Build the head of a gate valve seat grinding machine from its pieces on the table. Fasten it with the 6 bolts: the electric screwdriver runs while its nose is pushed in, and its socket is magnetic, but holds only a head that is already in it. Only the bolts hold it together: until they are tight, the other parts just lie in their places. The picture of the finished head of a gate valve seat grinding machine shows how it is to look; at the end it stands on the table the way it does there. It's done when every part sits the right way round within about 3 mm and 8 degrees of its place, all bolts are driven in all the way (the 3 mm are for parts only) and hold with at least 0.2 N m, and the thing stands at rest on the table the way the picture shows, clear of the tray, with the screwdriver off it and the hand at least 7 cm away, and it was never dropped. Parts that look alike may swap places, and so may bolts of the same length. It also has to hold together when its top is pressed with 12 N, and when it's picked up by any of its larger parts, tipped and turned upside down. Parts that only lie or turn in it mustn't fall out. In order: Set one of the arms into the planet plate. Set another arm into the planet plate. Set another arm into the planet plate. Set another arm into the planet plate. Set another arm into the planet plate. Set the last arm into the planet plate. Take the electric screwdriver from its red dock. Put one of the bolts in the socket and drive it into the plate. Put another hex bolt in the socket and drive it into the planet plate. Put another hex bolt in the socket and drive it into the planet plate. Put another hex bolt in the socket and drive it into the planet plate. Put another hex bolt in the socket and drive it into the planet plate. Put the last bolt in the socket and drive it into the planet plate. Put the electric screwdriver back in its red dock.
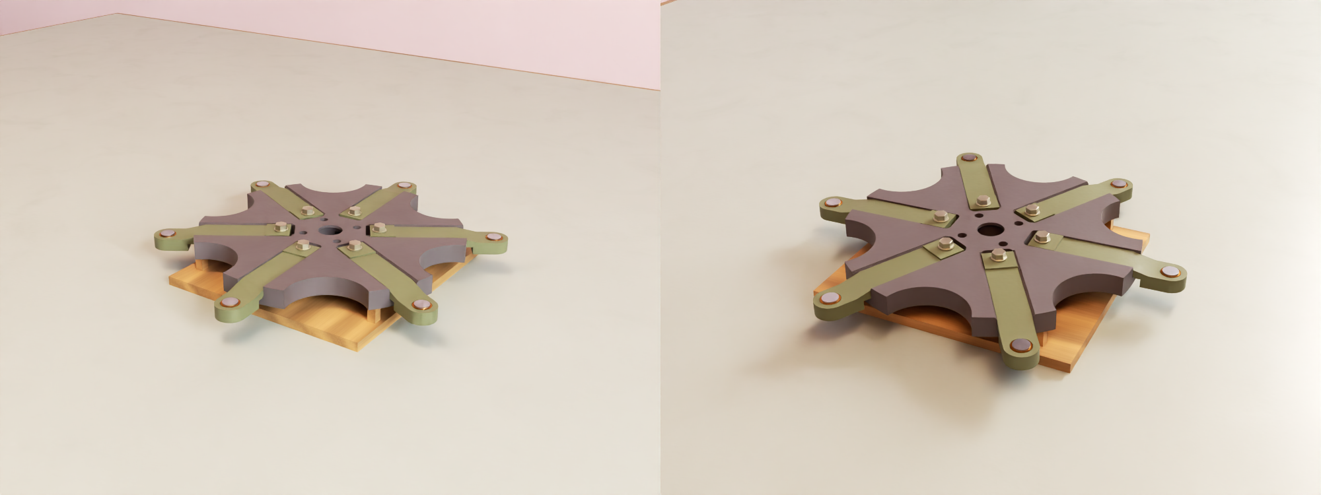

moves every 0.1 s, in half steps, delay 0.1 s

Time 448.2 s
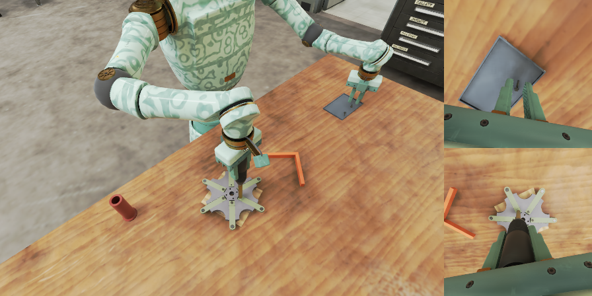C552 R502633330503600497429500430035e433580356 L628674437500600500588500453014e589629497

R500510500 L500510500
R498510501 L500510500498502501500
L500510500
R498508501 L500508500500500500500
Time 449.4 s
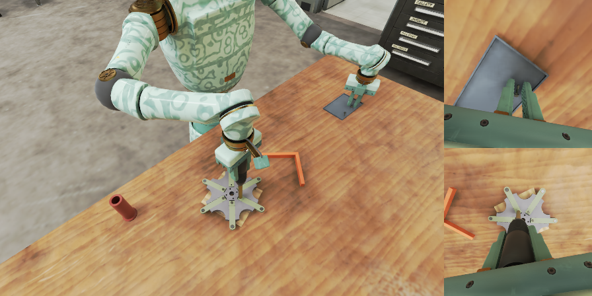C552 R502634330502600498429500430035e433580356 L628678437500600500588500452014e588630497

L500500500500500500493
R498510501
hold
hold
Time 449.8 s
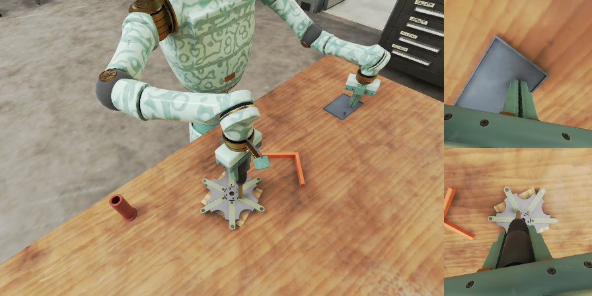C552 R502634330502600498429500430035e433580356 L628678437500600500588500452003e588630497

hold
hold
hold
hold
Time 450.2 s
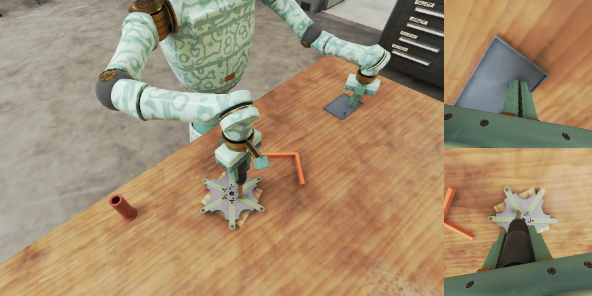C552 R502634330502600498429500430035e433581356 L628678437500600500588500452003e588630497

R500508500
hold
R498508501
R498508501
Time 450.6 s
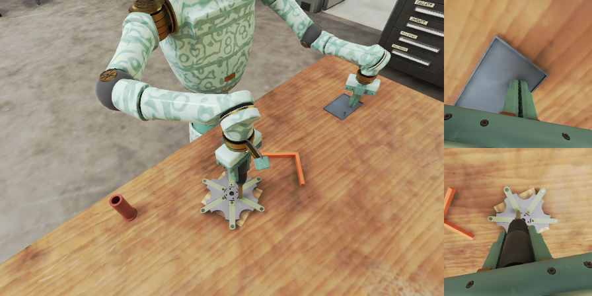C552 R502634330502600498429500430035e433581356 L628678437500600500588500452003e588630497

hold
hold
R498508501
hold
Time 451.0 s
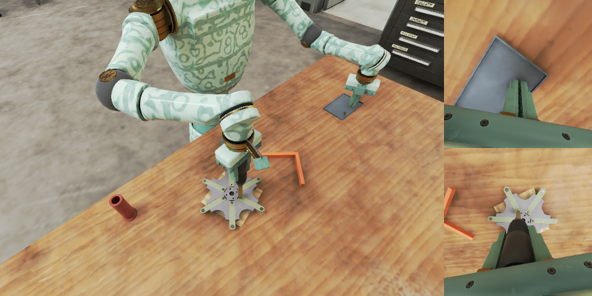C552 R502634330502600498429500430035e433581356 L628678437500600500588500452003e588630497

R500508500
R500508500
hold
R498508501
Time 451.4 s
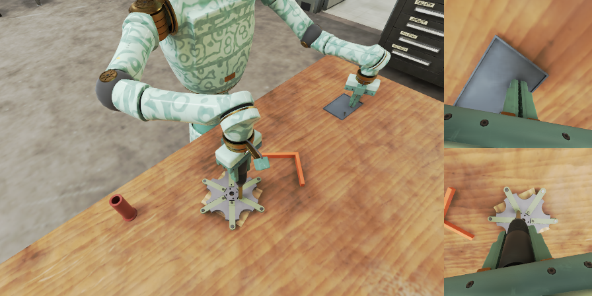C552 R502635330502600498429500430035e433581356 L628678437500600500588500452003e588630497

hold
hold
hold
hold
